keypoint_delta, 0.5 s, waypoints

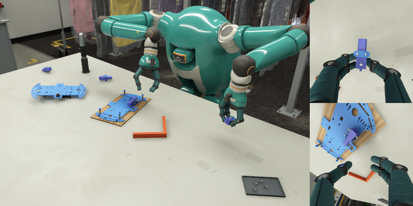R -43 549 1152, -14 91 -38, 91 27 32, 44, tips 0 -31 146, 12 30 146, -12 30 146. L 277 565 900, -3 99 16, 44 16 -88, 16, tips 0 17 145, 12 -16 146, -12 -16 147. Base. Camera 651, 0 48 88, 100 0 0

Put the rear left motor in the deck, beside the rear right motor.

R550498524509451436459486464t500500500i500500500m500500500 L420485546481493541503492517t500474486i500523490m500523489
